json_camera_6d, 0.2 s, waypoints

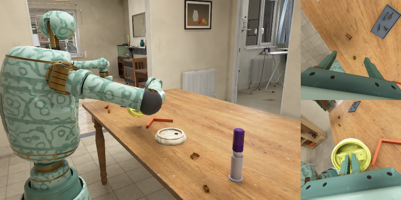R -68 33 1223, -41 48 77, 91 18 37, 7. L -325 -51 1593, 5 97 24, 99 -1 -16, 84. Base. Camera 486, -4 -96 -26
{"right": {"position": [-0.068, 0.033, 1.223], "rotation": [-0.039, -0.858, 0.513, 0.911, 0.180, 0.370], "gripper": 0.007}, "left": {"position": [-0.325, -0.051, 1.593], "rotation": [0.155, -0.243, 0.958, 0.987, -0.010, -0.163], "gripper": 0.084}, "base": [0.000, 0.000, 0.000]}

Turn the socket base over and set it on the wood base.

{"right": {"position": [-0.032, 0.041, 1.194], "rotation": [-0.428, -0.764, 0.482, 0.837, -0.133, 0.531], "gripper": 0.000}, "left": {"position": [-0.327, -0.052, 1.597], "rotation": [0.163, -0.260, 0.952, 0.986, 0.012, -0.166], "gripper": 0.084}, "base": [0.000, 0.000, 0.000]}
